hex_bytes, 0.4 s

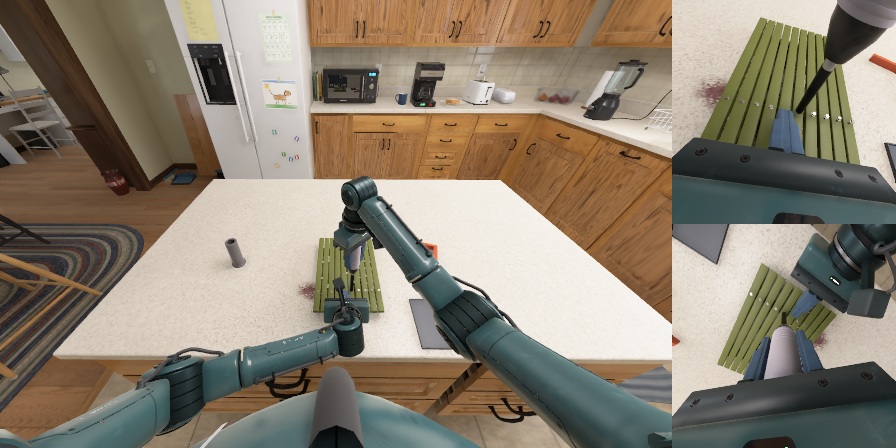R 48 453 409, 0 100 0, -71 0 -70, 34. L 26 583 386, 0 56 83, 100 0 0, 0. Base. Head 0 39. Camera 633, 0 63 78, 100 0 0

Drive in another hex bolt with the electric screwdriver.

7FE7FF804800800800FF4800800800800800800FFF800800800800800
